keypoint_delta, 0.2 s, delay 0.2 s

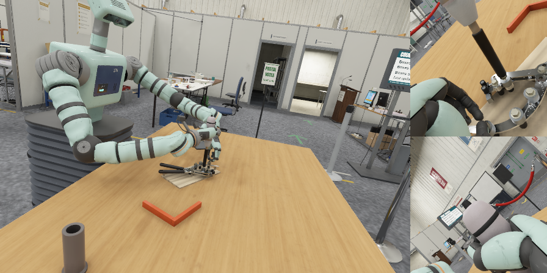R 57 240 919, 12 -11 99, 99 -8 -13, 0, tips 31 55 86, 16 28 62, 5 28 61. L 76 407 939, -19 97 -12, -55 0 84, 0, tips 15 -32 90, 16 -48 92, 5 -36 62. Base. Camera 449, 4 30 95, 99 -14 0

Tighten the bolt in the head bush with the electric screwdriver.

R499502500500502500500502500t498508495i502508481m500512485 L500500500497500504502500497t500500500i500500500m500500500 B500500500
